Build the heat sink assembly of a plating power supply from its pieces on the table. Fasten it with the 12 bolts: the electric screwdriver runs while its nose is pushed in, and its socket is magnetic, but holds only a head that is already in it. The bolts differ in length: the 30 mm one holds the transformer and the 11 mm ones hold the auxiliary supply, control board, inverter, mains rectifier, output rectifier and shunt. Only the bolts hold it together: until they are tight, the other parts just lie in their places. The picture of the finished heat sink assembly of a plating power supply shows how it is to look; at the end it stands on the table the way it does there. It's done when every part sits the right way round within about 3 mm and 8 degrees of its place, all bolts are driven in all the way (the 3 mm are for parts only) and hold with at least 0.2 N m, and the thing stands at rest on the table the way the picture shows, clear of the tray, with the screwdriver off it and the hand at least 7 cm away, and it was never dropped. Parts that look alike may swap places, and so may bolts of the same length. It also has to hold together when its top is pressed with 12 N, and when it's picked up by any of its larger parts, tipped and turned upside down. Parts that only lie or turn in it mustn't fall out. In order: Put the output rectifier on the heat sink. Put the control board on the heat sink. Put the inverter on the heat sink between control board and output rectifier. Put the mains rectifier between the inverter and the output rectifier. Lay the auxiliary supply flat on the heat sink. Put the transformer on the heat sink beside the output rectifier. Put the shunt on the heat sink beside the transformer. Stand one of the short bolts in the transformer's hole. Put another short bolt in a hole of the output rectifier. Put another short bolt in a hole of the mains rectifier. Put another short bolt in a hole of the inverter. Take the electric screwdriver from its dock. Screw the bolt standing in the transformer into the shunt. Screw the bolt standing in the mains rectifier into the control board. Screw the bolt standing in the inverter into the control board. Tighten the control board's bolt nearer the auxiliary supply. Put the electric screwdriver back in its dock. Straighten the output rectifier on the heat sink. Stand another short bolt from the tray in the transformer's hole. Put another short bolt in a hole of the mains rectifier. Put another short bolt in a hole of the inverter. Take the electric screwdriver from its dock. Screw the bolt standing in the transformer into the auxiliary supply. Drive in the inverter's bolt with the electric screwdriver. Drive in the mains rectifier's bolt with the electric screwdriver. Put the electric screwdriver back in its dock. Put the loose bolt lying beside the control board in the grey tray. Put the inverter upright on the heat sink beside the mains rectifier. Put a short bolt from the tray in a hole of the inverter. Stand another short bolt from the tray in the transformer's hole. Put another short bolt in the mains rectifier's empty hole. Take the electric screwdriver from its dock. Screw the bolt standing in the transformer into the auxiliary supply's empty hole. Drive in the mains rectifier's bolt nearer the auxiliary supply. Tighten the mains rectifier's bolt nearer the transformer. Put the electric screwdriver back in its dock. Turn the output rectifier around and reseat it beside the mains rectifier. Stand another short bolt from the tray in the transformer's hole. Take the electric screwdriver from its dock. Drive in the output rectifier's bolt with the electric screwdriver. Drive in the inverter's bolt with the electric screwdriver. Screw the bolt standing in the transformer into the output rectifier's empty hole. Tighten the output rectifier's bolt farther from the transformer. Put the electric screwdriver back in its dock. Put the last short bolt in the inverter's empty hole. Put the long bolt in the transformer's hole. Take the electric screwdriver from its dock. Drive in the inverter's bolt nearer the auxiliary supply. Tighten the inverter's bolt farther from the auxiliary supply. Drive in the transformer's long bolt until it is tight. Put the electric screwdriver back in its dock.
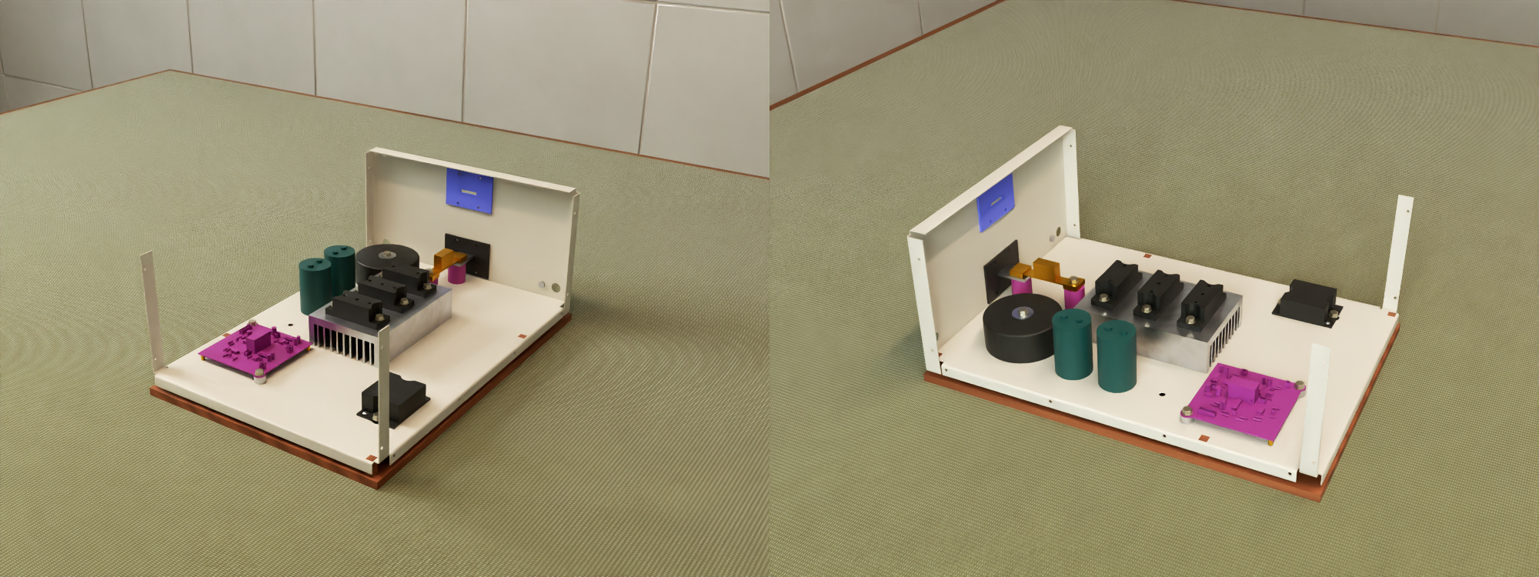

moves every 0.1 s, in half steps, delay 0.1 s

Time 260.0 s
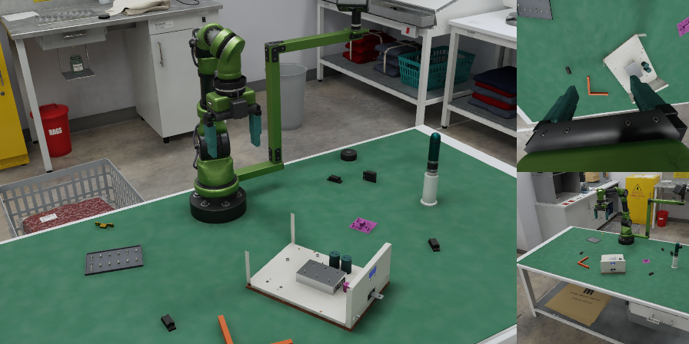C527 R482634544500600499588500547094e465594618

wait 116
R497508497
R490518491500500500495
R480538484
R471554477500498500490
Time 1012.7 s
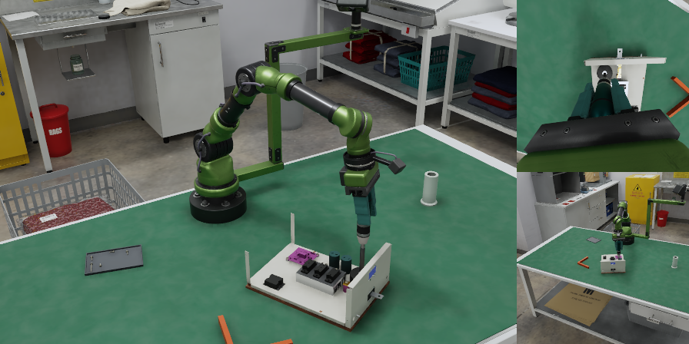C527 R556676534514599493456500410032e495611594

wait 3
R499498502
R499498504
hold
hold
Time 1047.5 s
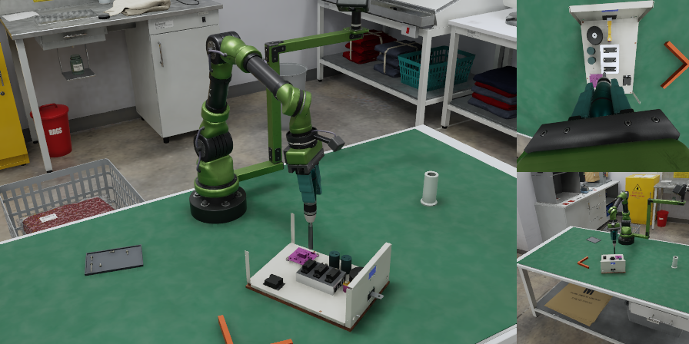C527 R526667545514599494455501411030e476596613

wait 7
R500500500
R502504499
R506512495
R509522497
R509524497
R507518498
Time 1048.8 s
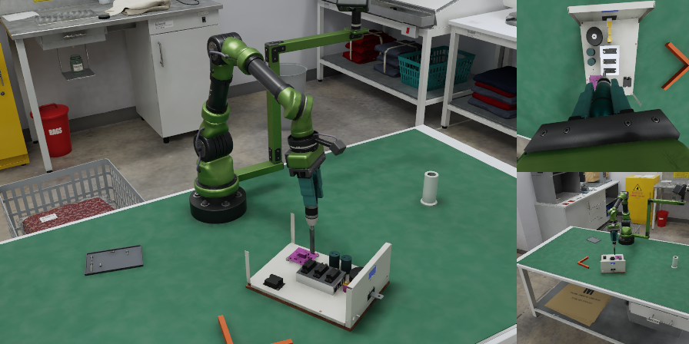C527 R527669544514599494455501411030e477596612

R505510497
hold
hold
hold
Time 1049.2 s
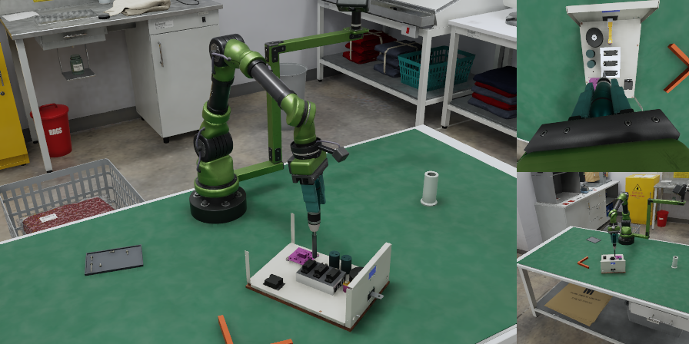C527 R528672544514599494455501411030e478597610

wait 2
R498502499
R498504499
R500506500
R500504500
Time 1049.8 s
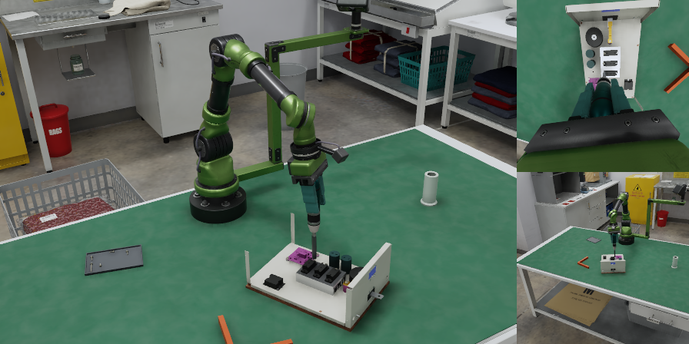C527 R528673544514599494455501411030e478597610

R500504500
R500504500
hold
hold
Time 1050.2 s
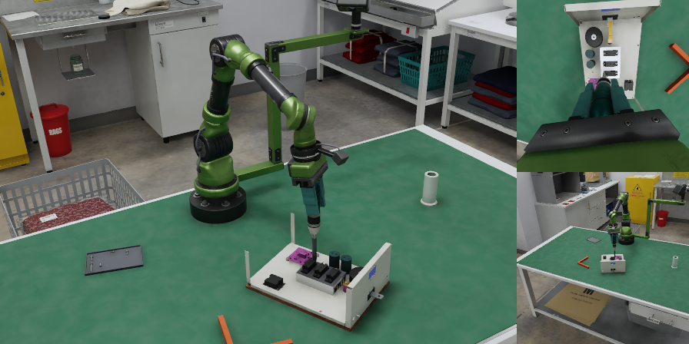C527 R528674544514599494455501411030e478597610

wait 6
R500504500
R502506501
R502508501
R501508502
hold
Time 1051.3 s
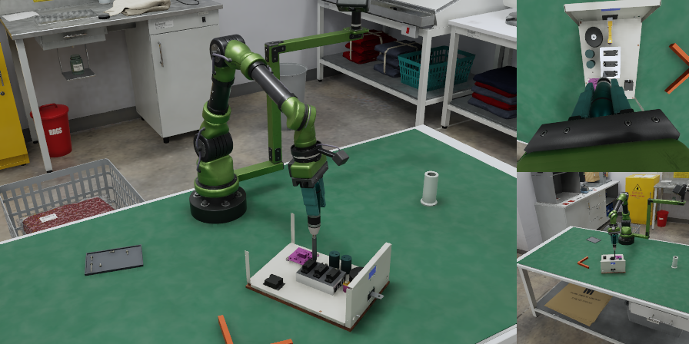C527 R528675544514599494455501411030e478597610

hold
R500506500
hold
R500504500
R499502502
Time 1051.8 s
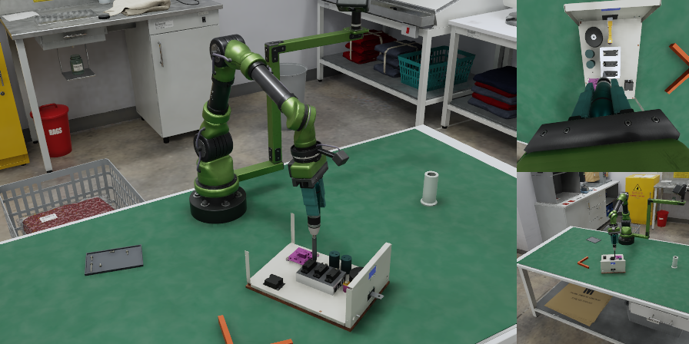C527 R528675544514599494455501411030e478597610

hold
hold
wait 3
R501504502
R503504503
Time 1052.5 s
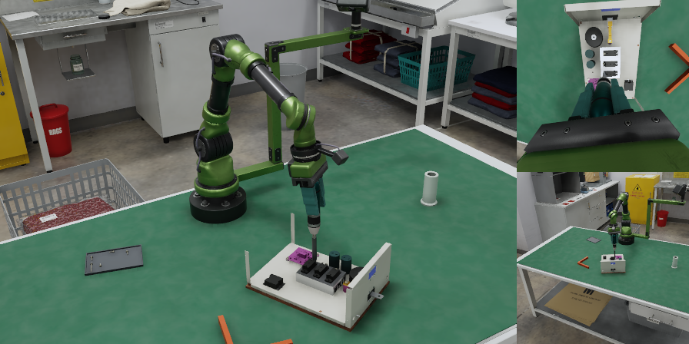C527 R528674544514599494455501411030e478597610

R503504505
R501504504
R499502504
R498502499
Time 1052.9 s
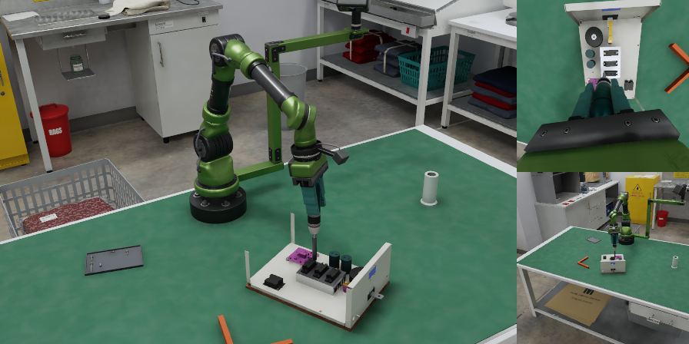C527 R528674544514599493455500411030e478597611

hold
R501502498
R502500499
R502500501500500500500
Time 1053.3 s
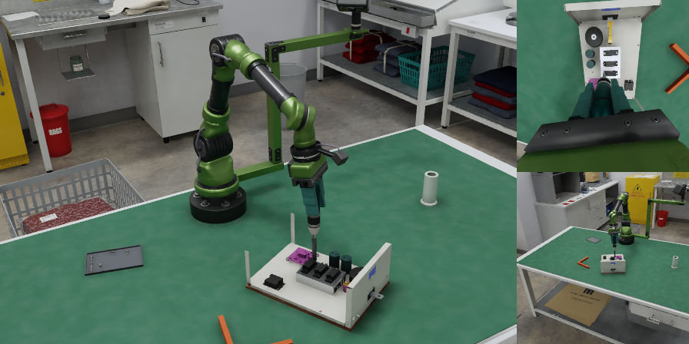C527 R528675544514599494455501411030e478597610

R503500503
hold
hold
R501502502
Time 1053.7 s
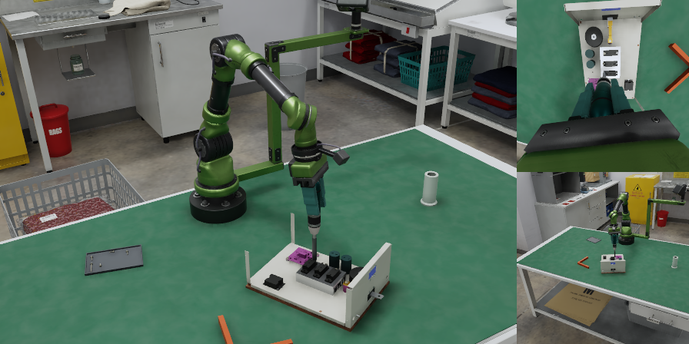C527 R528675544514599493455500411030e478597611

R499502502
hold
hold
hold
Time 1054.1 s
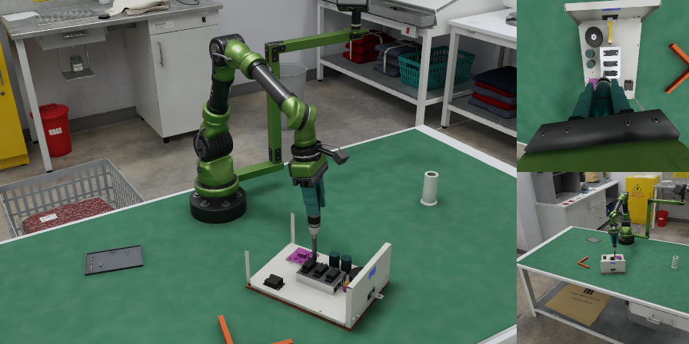C527 R528675544514599493455500411030e478597611

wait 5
R499502502
R497500503
hold
R498502501
hold
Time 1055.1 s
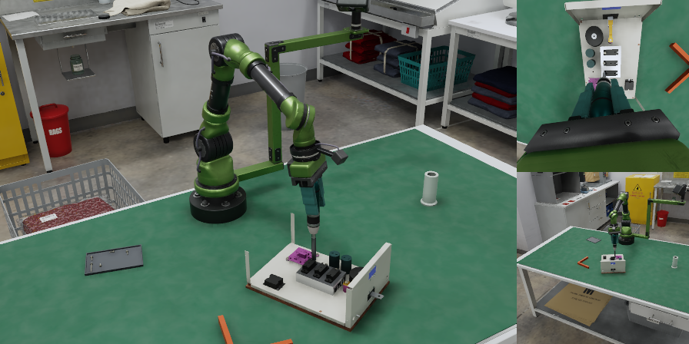C527 R528675545514599493455500411030e478597611

hold
hold
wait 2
Re509500505
hold
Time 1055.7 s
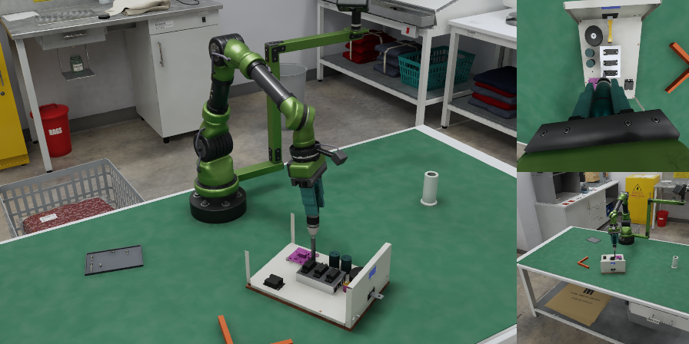C527 R528675545514599493455500411030e478597611

R501502502
R499506502
R499510502
hold
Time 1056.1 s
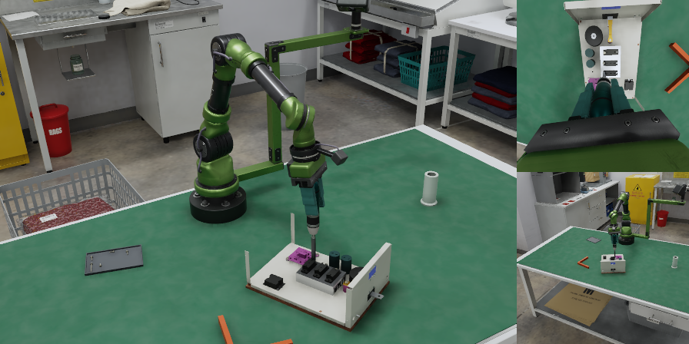C527 R528675545514599493455500411030e479597612

hold
R499508502
hold
hold
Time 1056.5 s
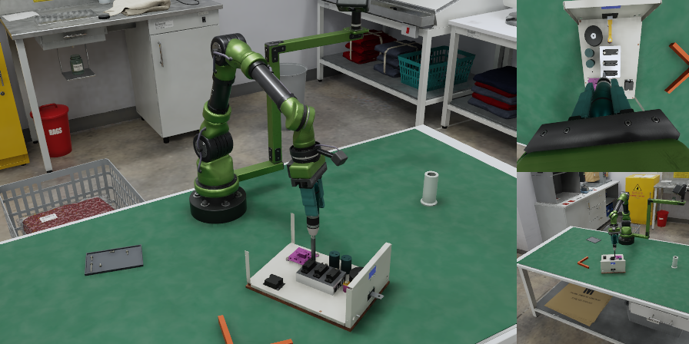C527 R528676545514599493455500411030e479597612

hold
hold
hold
hold
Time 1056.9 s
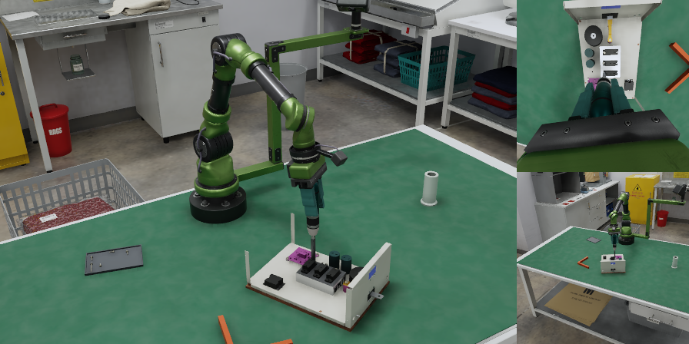C527 R528676545514599493455500411030e479597612

hold
hold
hold
hold
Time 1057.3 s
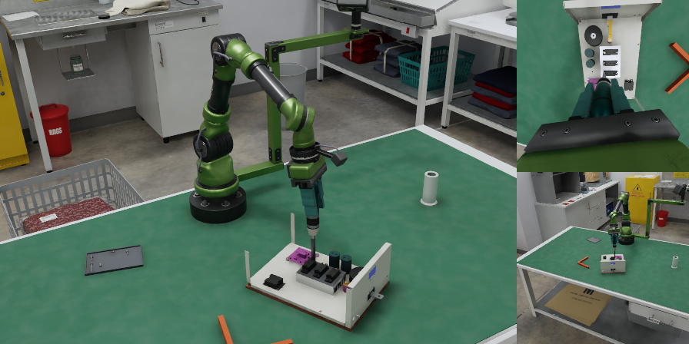C527 R528676545514599493455500411030e479597612

hold
hold
hold
hold
R501502502
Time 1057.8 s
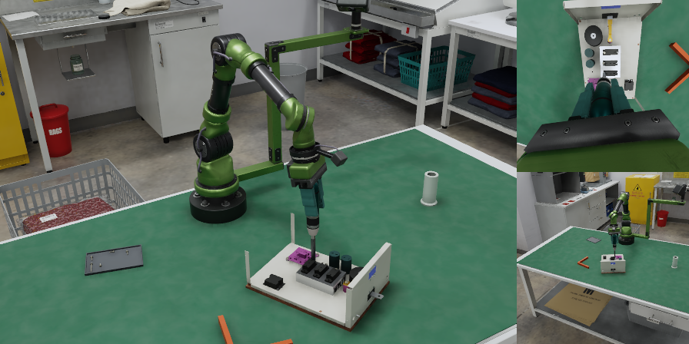C527 R528676545514599493455500411030e479597612

R501500502
hold
hold
hold
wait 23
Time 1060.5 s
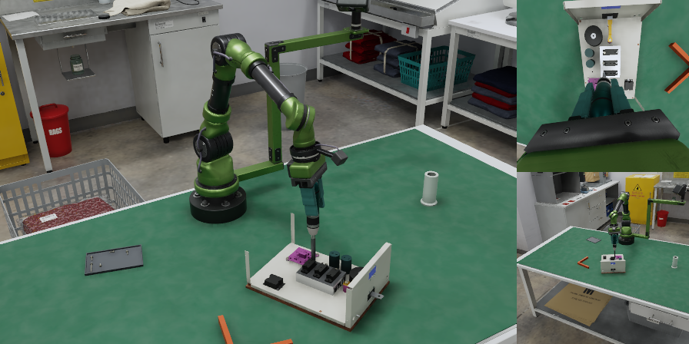C527 R528675545514599492455499411030e479597612

hold
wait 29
R499500502
R499496502
R500490500
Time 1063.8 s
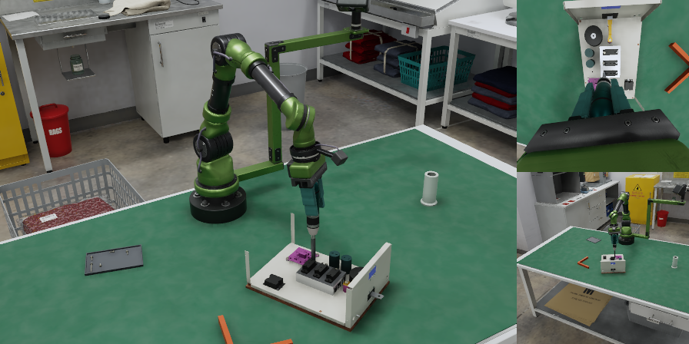C527 R528675545514599492455499411030e479597612

R502482501
R502474501
R501474496
R504474495
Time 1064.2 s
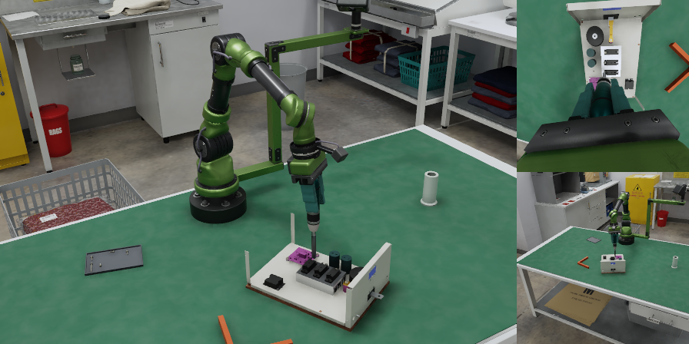C527 R528672545514599494455501411030e478597612

R509476490
R517480486
R520484481502498501500
R520488483
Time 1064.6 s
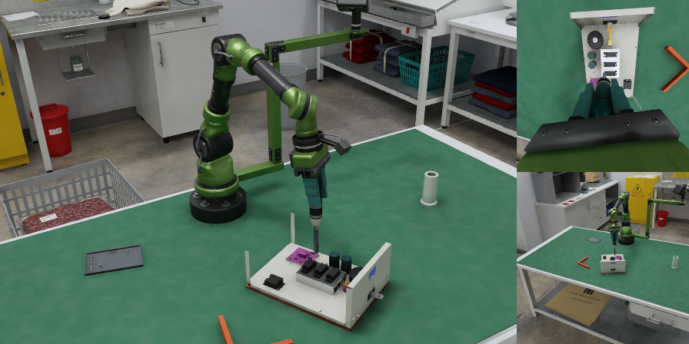C527 R530668543514599494455501411030e480597611

R512492487
R506496495
hold
hold
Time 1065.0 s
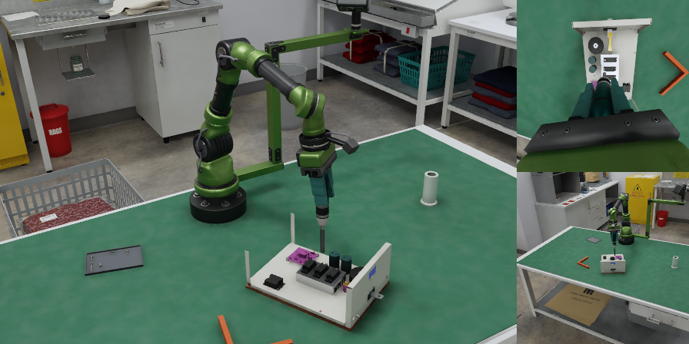C527 R533666541514599495456501410030e482599608

hold
R500498500
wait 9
R500500500
R502504501
R506512500
R511522499
R511526499
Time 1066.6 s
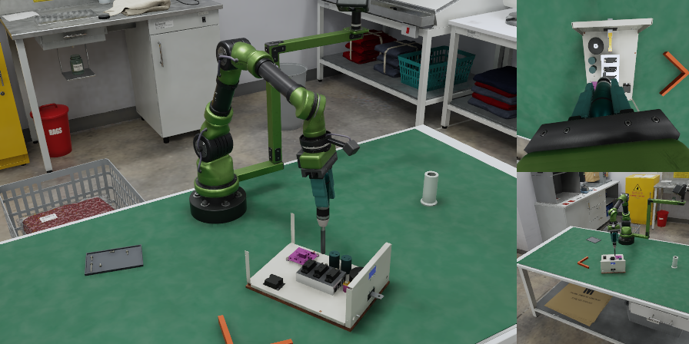C527 R533668540514599495456501410030e482599608

R509522498
R505512497
R502506499
hold
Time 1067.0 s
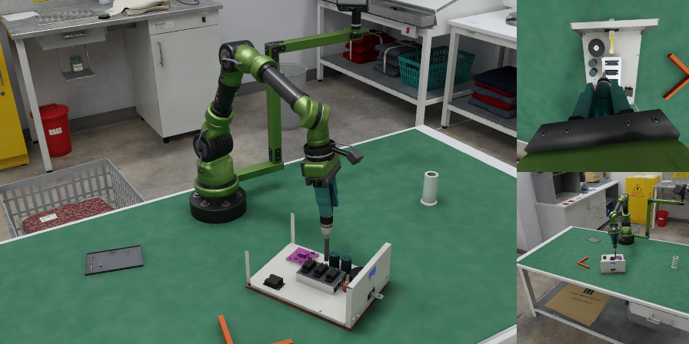C527 R535672540514599495456501410030e484600606

hold
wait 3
R498496499
hold
hold
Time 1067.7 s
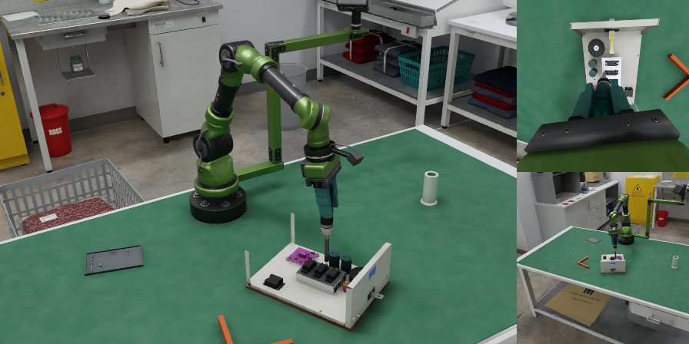C527 R535673540514599495456501410030e484600606

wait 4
R500502500
R498506499
R498506499
R500504500
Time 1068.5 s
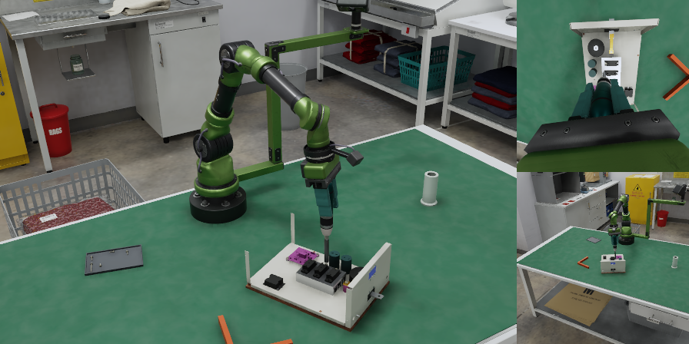C527 R535673540514599495456501410030e484600606

R500504500
R500504500
R500504500
hold
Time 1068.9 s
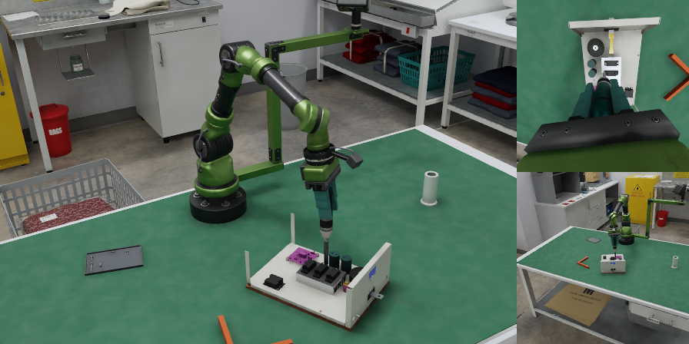C527 R535675540514599495456501410030e484600606

hold
R500502500
hold
hold
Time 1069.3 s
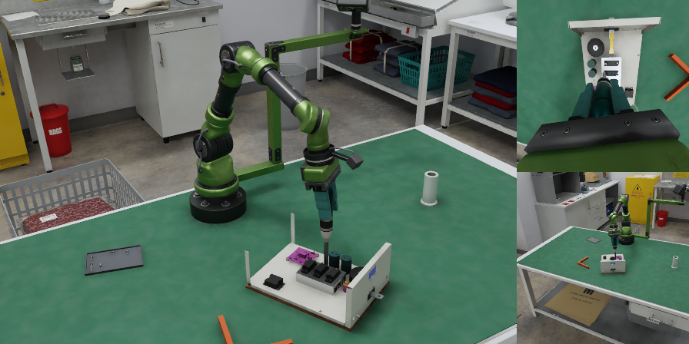C527 R535675540514599495456501410030e484600606

hold
hold
R499502498
R497502497
R495500496
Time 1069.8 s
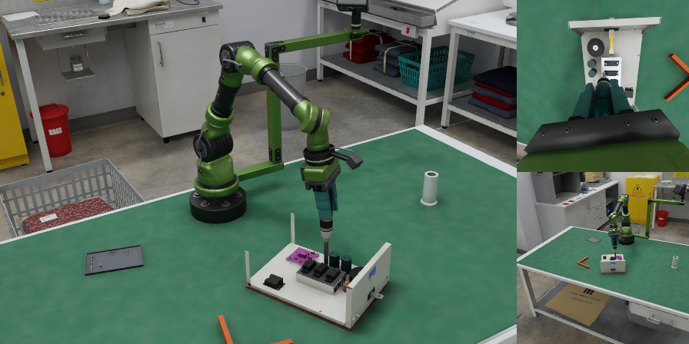C527 R535675540514599495456502410030e484600606

R497500497498500501500
hold
hold
hold
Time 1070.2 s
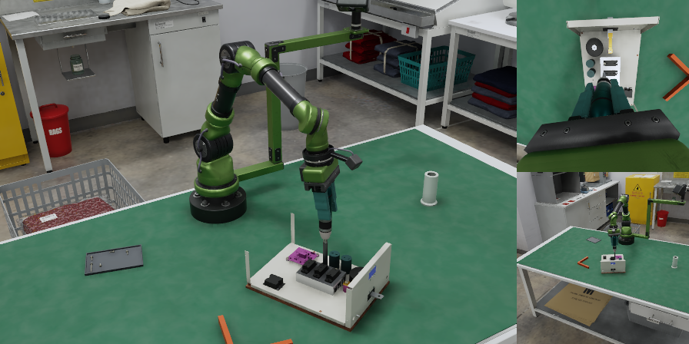C527 R534675539514599494456501410030e484600606

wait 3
Re509502505
R500502500
R500506500
R500510500
